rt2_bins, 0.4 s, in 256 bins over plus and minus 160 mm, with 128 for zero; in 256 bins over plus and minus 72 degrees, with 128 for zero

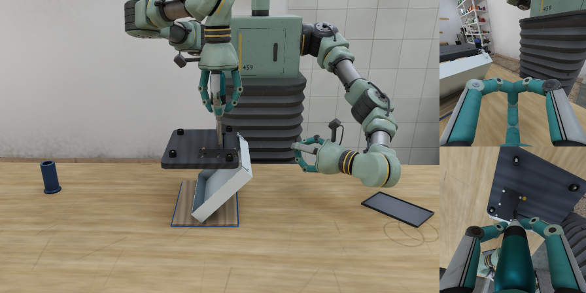R 570 -124 278, 3 2 -100, -99 14 -2, 22, tips 0 -17 146, 22 10 146, -14 9 146. L 458 79 129, -71 -71 -5, -64 61 47, 0, tips 0 7 132, 6 -3 132, -6 -3 131. Base. Camera 1416 -90 515, -93 -4 -37, -4 100 -1

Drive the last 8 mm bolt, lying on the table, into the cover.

0 128 127 125 128 128 128 242 128 128 128 128 128 128 128 128 128 128 128 128 128 128 128 255 128 128 128 128 128 128 128 128 128 128 128 128
